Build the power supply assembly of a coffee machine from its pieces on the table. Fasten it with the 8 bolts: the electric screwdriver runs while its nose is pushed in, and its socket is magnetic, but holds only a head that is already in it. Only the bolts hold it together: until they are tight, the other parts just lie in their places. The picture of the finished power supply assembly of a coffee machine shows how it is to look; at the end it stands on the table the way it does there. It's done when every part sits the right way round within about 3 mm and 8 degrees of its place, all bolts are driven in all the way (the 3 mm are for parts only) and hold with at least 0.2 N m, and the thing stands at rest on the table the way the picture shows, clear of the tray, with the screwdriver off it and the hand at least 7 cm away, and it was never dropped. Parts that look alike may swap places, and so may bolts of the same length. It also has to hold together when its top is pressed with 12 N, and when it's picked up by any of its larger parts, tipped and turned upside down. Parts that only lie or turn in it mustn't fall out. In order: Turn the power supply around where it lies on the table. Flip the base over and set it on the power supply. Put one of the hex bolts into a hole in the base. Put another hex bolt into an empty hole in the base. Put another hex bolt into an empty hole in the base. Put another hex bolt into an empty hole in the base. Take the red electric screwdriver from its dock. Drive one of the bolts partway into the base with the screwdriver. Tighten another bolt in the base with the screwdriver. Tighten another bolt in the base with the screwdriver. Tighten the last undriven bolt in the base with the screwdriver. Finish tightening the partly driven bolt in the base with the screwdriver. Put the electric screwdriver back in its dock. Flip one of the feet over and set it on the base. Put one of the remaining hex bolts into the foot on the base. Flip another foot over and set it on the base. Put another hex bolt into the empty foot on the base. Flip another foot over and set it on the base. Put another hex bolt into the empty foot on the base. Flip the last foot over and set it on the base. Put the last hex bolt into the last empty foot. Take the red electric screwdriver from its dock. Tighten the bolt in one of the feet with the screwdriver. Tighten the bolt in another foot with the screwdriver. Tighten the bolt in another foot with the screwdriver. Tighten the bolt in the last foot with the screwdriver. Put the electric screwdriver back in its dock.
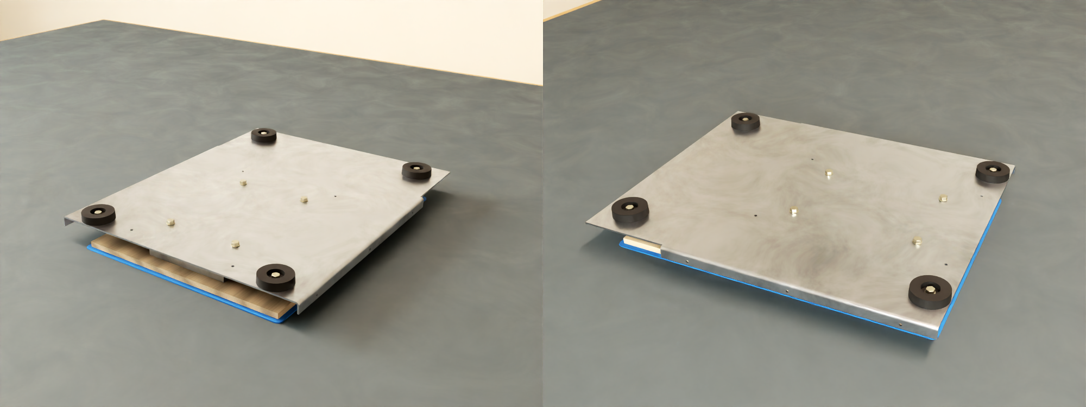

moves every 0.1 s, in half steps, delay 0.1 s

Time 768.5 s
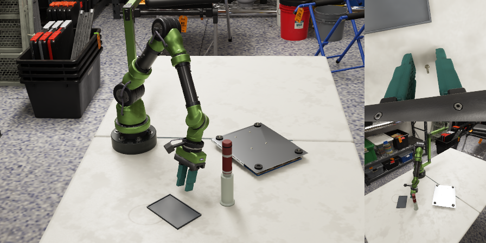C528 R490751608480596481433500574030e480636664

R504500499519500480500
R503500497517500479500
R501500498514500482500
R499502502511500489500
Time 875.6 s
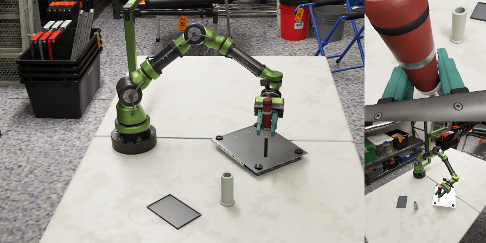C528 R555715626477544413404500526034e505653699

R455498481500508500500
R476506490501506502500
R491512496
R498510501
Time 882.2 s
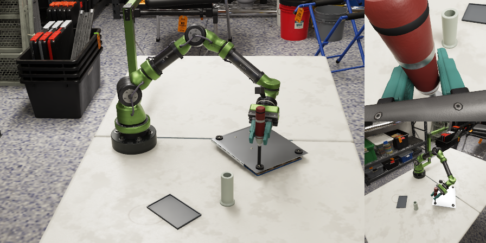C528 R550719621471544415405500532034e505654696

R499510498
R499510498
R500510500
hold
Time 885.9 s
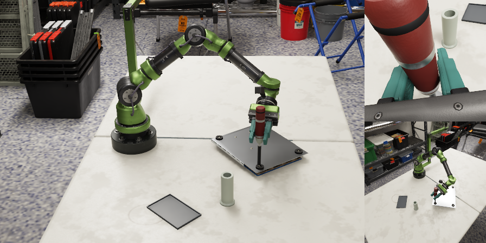C528 R550718621471544415405500532034e505654696

R498500501
hold
hold
hold
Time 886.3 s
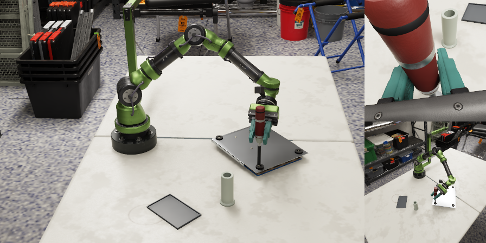C528 R550718622472544415405500532034e505653696

hold
hold
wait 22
R500496500
R498490501
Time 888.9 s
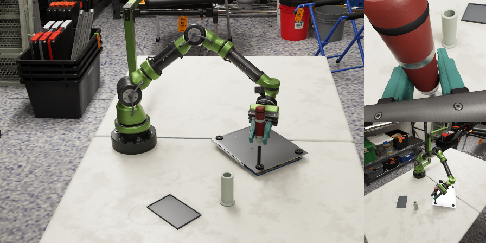C528 R550718622471544415405500532034e505653696

R497482503
R490480507
R484484509
R487498506
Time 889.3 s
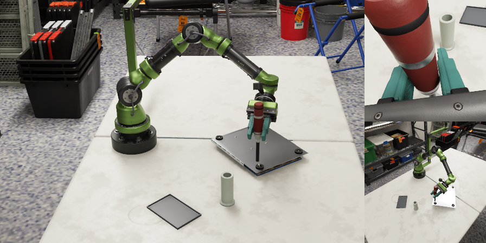C528 R548715623472544415405500532034e502650697

R495508504
R499510502
R499506502
hold
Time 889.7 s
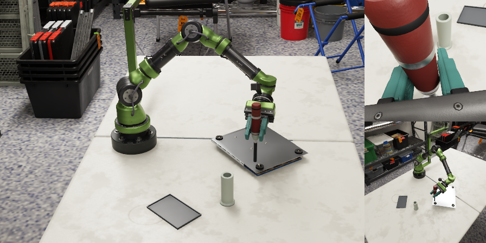C528 R547716623471544415405500532034e502650697

hold
hold
hold
hold
hold
hold
hold
R500500500
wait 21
R506498498
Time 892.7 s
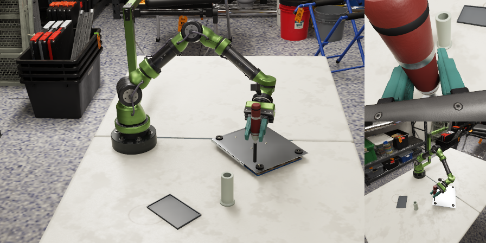C528 R547717623471544415405500532034e502650697

R512498497
R521498494
R529498492
R532498489
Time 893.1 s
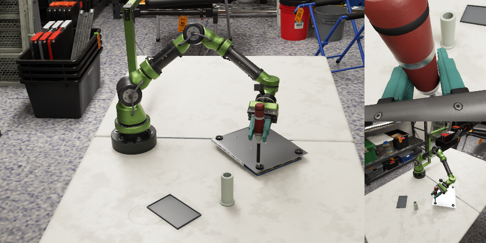C528 R551716622471544415405500532034e504652697

R530502489
R523506494
R513512496
R506516498
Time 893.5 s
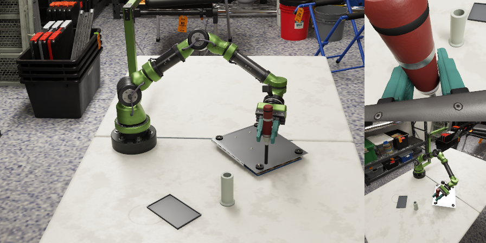C528 R556717620471544415405500532034e508657695

R500516500
R498512501
hold
R496500501
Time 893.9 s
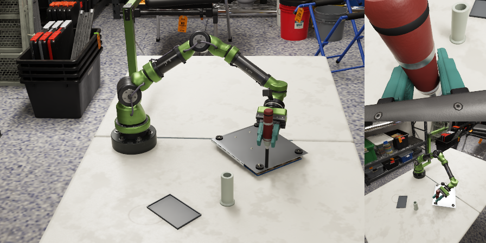C528 R556721620471544415405500532034e509659695

R496498501
R496498501
R496498501
R496498501
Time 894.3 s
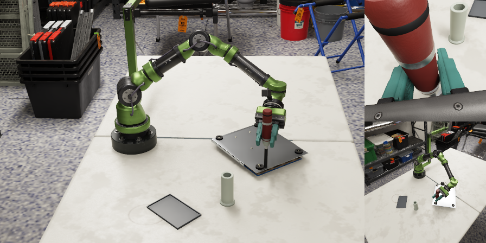C528 R556721620471544415405500532034e509658695

R496498501
R496498499
R496498499
hold
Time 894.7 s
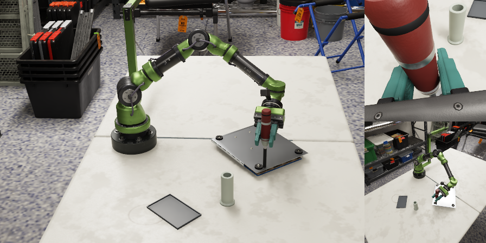C528 R555721620472544415405500532034e508658695

hold
hold
R502500499
R504498499
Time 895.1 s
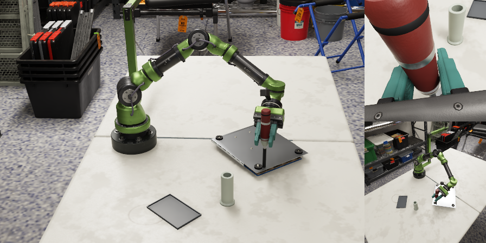C528 R555721620471544415405500532034e508657695

R504494499
R502490499
R500488500
R500486500
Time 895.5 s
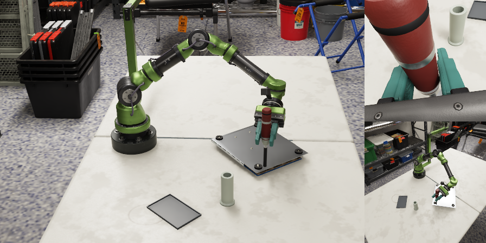C528 R555719620471544415405500532034e508657695

R500488500
R500490500
hold
hold
